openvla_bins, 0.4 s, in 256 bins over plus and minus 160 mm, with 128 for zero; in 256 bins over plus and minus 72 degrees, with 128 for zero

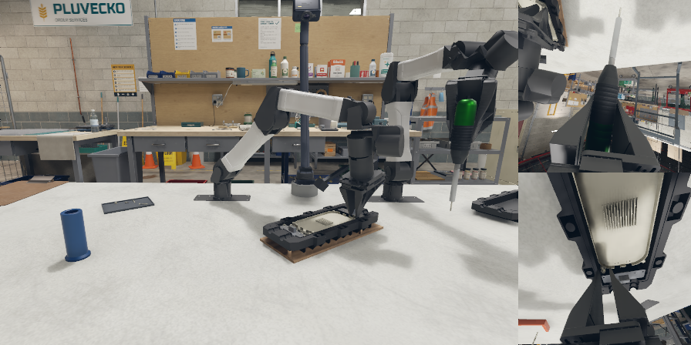R 243 102 720, 20 91 37, -59 -19 78, 17. L 434 -77 600, -58 68 -45, 71 15 -69, 35. Camera 312, 0 -98 -22

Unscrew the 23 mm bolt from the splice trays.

128 126 126 127 192 143 57 128 128 128 128 128 128 85
